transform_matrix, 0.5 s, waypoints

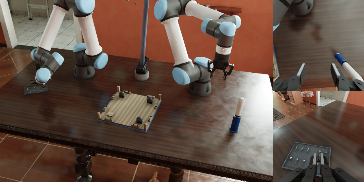R 356 -596 81, -59 -53 -61, -67 74 0, 6. L 329 504 276, 0 0 -100, 9 100 0, 56. Camera 1724 401 1075, -80 -20 -56, -25 97 1
right matrix: -0.453 -0.667 -0.591 0.356 -0.402 0.745 -0.533 -0.596 0.796 -0.003 -0.606 0.081; gripper: 0.006
left matrix: -0.996 0.088 -0.005 0.329 0.088 0.996 -0.003 0.504 0.005 -0.003 -1.000 0.276; gripper: 0.056

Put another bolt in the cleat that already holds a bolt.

right matrix: -0.367 -0.871 -0.327 0.380 -0.647 0.492 -0.582 -0.528 0.668 -0.002 -0.744 0.111; gripper: 0.000
left matrix: -0.996 0.087 -0.001 0.329 0.087 0.996 -0.005 0.504 0.000 -0.005 -1.000 0.276
